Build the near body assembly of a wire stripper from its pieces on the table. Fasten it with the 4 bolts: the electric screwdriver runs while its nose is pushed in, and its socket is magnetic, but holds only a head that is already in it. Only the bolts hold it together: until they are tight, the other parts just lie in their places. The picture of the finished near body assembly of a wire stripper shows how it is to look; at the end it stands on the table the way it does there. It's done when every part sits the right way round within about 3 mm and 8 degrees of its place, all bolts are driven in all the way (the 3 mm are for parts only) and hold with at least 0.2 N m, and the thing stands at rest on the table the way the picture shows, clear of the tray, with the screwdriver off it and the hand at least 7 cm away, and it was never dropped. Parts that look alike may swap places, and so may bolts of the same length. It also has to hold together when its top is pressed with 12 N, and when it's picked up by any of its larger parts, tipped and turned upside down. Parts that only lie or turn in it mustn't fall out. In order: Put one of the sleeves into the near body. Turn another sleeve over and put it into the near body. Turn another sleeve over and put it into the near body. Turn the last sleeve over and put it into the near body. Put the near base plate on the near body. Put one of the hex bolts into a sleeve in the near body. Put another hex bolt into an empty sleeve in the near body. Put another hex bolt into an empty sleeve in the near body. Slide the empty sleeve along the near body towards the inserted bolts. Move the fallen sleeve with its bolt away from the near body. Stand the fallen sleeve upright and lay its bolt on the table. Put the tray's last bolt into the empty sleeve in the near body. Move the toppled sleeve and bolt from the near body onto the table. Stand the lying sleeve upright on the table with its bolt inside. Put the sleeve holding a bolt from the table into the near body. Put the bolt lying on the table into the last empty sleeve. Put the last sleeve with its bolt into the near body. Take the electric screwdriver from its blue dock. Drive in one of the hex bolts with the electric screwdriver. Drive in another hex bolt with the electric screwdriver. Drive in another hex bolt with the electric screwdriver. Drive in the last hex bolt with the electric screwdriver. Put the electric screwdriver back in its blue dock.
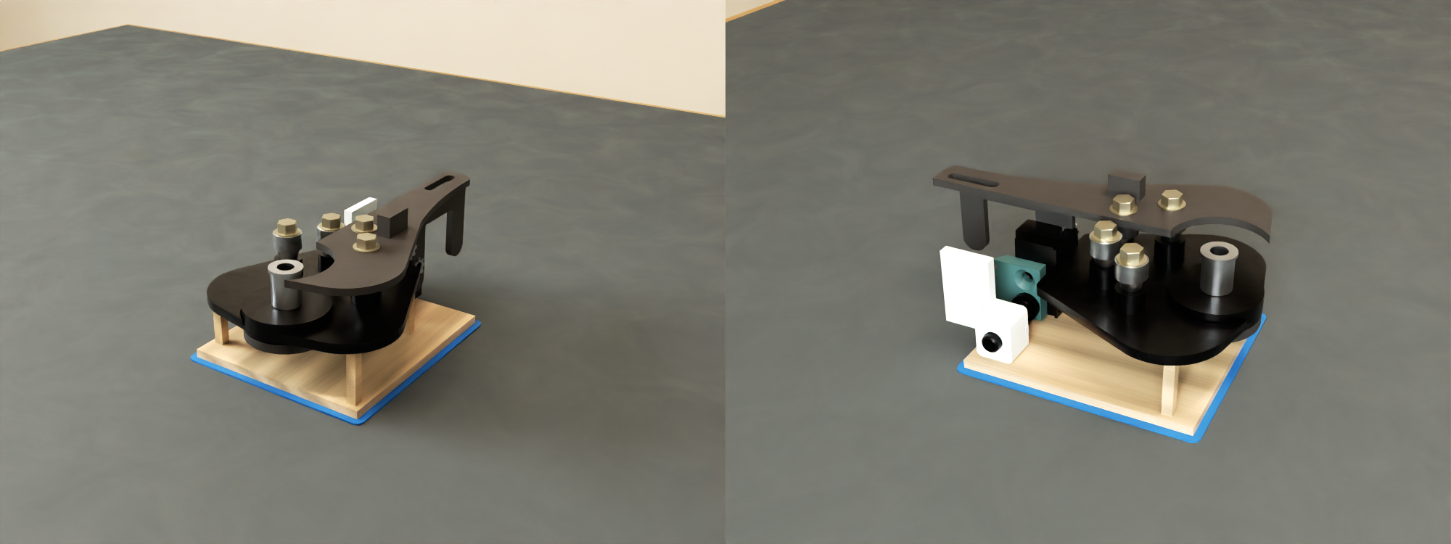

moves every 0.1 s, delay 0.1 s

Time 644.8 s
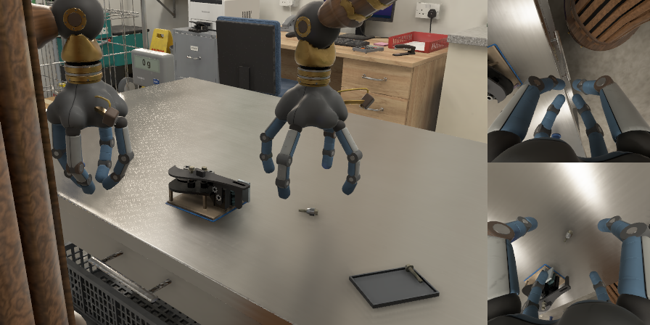C522 R531602481499600499441498419150t500413679i582500679m500582679r420500679e585475412 L434596463500600500482500402028t500524679i524500679m500476679r477501679e333536441

R494505502501508500500t500508500i489500500m500489500r512500500
R495505501501509500500t500509500i489500500m500489500r512500500
R495505501500509499500t500509500i488500500m500489500r512500500
R495505502500509499500t500509500i488500500m500488500r512500500
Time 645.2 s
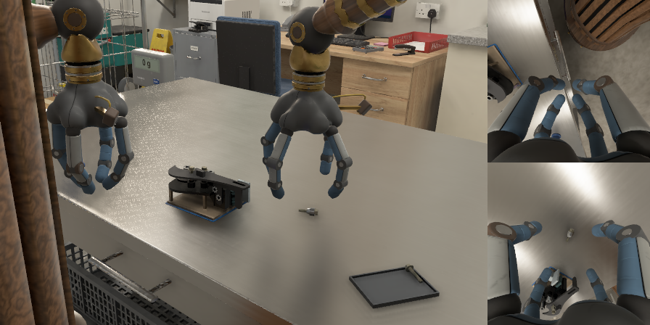C522 R529604482499600499431499428127t500423679i569500679m500569679r434500679e583480412 L434596463500600500482500402028t500524679i524500679m500476679r477501679e333536441

R495505503500509500500t500510500i488500500m500488500r512500500
R494506502500509500500t500512500i487500500m500487500r512500500
R493506502501509499500t500512500i487500500m500487500r513500500
R494505502501509499500t500512500i487500500m500487500r513500500
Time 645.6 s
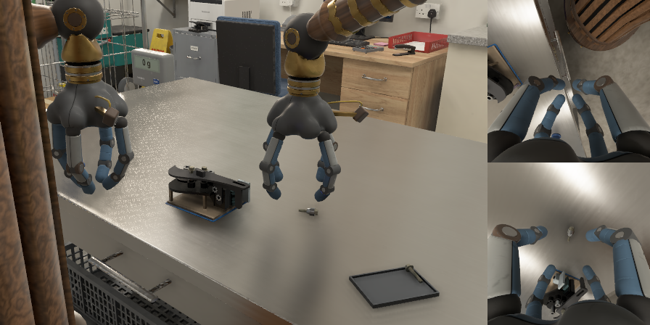C522 R527607484500600499421499438099t500436679i554500679m500555679r448500679e581484412 L434596463500600500482500402028t500524679i524500679m500476679r477501679e333536441

R496506501500508500500t500513500i487500500m500486500r513500500e495507503
R497506501500508500500t500513500i487500500m500486500r513500500
R496506501500509500500t500513499i486500499m500486499r513500499
R496506501500509499500t500506499i493500499m500493499r506500499
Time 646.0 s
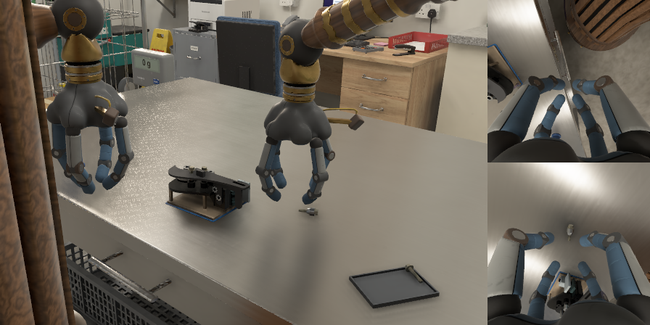C522 R526610485500600499414499449067t500452679i539500680m500539680r463500679e579488412 L434596463500600500482500402028t500524679i524500679m500476679r477501679e333536440

R496507500501507499500t500505500i494500500m500493500r506500500
R496508501501505500500t500504500i495500500m500495500r505500500
R496510500i495500500m500495500
R497511500t500505500i494500500m500494500r505500500
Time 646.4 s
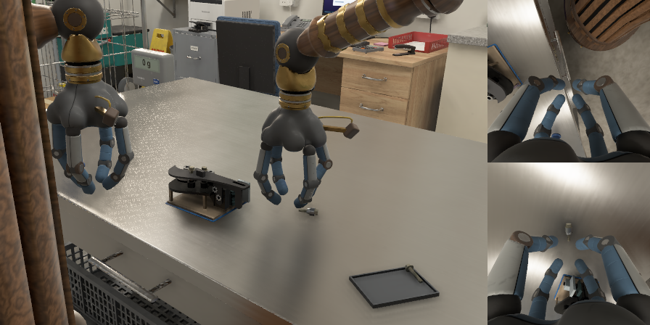C522 R524614485500600500409500458051t500460679i530500679m500531679r471500679e577492412 L434596463500600500482500402028t500524679i524500679m500476679r477501679e333536440

R498511500t500504500i494500500m500494500r505500500
R498508499t500504500i494500500m500494500r505500500
Rt500505500i494500499m500494499r506500499
Rt500505500i494500499m500494499r505500499
